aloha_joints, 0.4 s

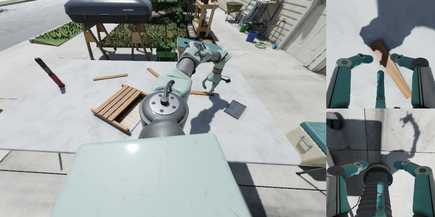R joints 93 11 -100 48 -113 102 -49, 649 -111 891, 0 0 -100, -59 -81 0, 66, tips 0 -41 143, 36 21 143, -35 21 143. L joints 88 69 -113 48 -97 84 -151, 434 679 800, 0 0 -100, -23 -97 1, 45, tips 0 34 145, 24 -14 141, -25 -14 142. Torso joints 316. Base. Head 85 51. Camera 34 79 1346, 5 63 -77, 100 -9 0
[1.536, 1.200, -1.979, 0.844, -1.699, 1.468, -2.628, 0.31, 0.000, 0.034, 0.145, 0.024, -0.014, 0.141, -0.025, -0.014, 0.142, 1.616, 0.188, -1.745, 0.842, -1.977, 1.775, -0.854, 0.47, 0.000, -0.041, 0.143, 0.036, 0.021, 0.143, -0.035, 0.021, 0.143, 0.316, 0.000, 0.000, 0.000, 1.481, 0.881]

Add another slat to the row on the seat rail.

[1.521, 1.205, -1.975, 0.853, -1.694, 1.451, -2.617, 0.30, 0.000, 0.032, 0.142, 0.024, -0.014, 0.138, -0.024, -0.014, 0.140, 1.615, 0.187, -1.745, 0.839, -1.976, 1.775, -0.857, 0.46, 0.000, -0.041, 0.143, 0.035, 0.021, 0.143, -0.035, 0.021, 0.143, 0.316, 0.000, 0.000, -0.001, 1.481, 0.881]
